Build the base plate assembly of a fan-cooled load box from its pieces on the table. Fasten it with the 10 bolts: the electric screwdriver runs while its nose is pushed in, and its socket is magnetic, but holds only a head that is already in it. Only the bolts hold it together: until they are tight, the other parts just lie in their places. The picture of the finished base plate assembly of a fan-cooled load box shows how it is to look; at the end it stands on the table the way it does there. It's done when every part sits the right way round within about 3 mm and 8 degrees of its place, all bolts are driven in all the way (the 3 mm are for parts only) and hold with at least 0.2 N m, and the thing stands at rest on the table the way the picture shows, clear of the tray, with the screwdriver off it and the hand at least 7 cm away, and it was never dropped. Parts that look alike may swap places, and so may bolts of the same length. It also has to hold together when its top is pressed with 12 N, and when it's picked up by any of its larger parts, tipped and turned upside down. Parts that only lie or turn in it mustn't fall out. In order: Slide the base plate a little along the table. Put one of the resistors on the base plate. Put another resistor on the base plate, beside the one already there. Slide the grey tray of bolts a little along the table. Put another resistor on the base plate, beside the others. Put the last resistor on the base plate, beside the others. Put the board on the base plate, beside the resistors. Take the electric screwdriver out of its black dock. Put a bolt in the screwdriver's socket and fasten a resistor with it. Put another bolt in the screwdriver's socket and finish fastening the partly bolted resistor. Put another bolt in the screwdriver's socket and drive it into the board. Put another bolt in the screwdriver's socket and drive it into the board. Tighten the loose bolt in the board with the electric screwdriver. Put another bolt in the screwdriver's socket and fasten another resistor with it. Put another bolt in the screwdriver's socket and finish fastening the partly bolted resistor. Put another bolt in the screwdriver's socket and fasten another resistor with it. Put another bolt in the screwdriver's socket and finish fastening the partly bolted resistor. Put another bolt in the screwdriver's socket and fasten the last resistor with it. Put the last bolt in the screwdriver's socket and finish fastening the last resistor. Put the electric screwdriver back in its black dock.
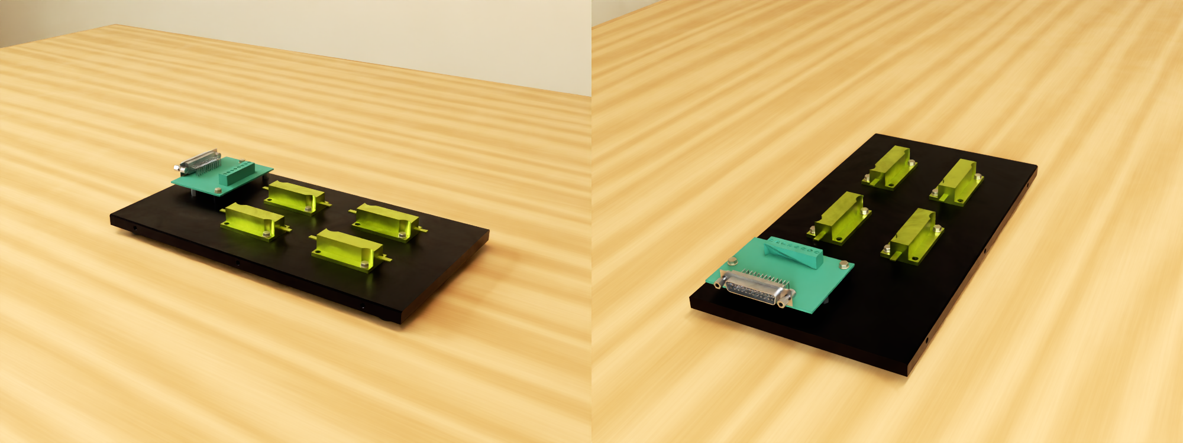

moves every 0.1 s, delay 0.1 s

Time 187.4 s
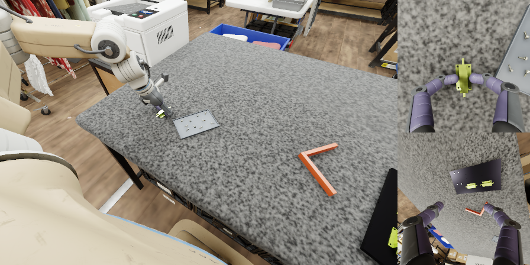C551 R625537255519594529414530459080t500451646i500548646e607485184 L466615368522594526575500434018t500518629i500483630e403531332 E533551

L499498499t500500501i500499501
hold
hold
hold
hold
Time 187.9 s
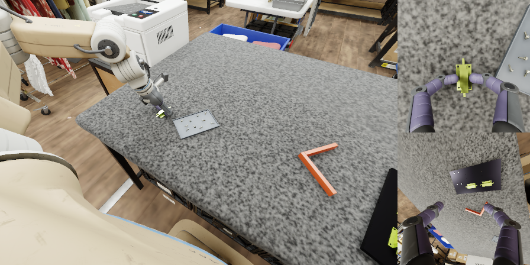C551 R625537255519594529414530459080t500451646i500548646e607485184 L466615368522594526575500434018t500518630i500483631e403531332 E533551

hold
Lt500495500i500505500
hold
Lt500496500i500505500
Lt500502500i500502500
Lt500500499i500503498
Lt500497498i500506497
hold
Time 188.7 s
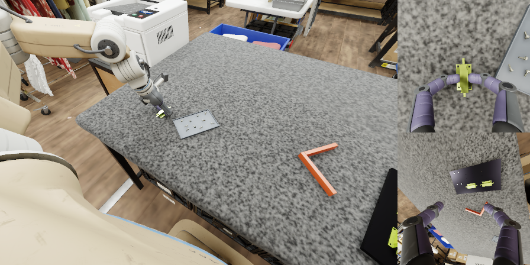C551 R625537255519594529414530459080t500451646i500548646e608485184 L466615368522594526575500434011t500515630i500487630e403531332 E533551

hold
Lt500496499
hold
Li500506498
hold
Li500506497
hold
L500497499
L500494499t500497498
L500488499
